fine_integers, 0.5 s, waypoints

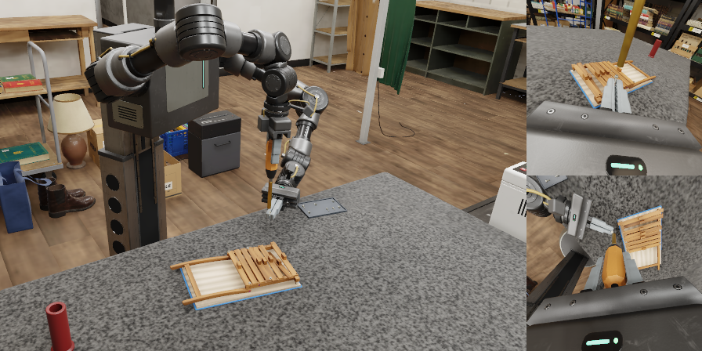R 488 -104 294, -2 -3 -100, 73 -69 0, 31. L 487 -86 101, 17 -97 -16, -99 -17 0, 2. Base. Camera 1020 -1185 829, -41 80 -44, 88 48 5
48779,-10367,29375,28684,12395,-418,3122,48690,-8635,10105,14624,-12315,12433,198,0,0,0

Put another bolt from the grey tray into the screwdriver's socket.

48738,-9822,29204,28633,12503,-353,0,48691,-8719,10134,14668,-12330,12461,337,2,0,10
